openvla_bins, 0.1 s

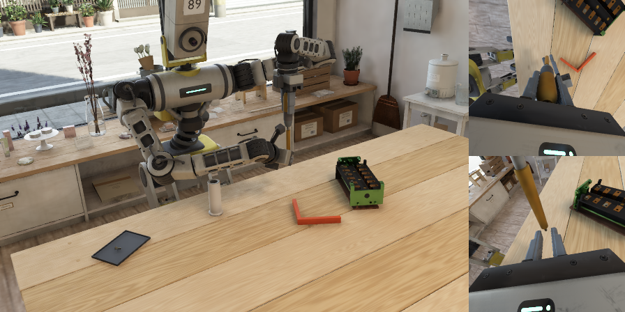R 175 9 1537, 51 13 85, 83 18 -52, 18. L 173 -153 1478, 5 92 40, 39 35 -85, 30. Base. Camera 760, -5 -92 -40

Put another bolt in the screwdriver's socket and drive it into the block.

127 129 126 128 128 128 44 128 128 128 128 127 128 46 128 128 128
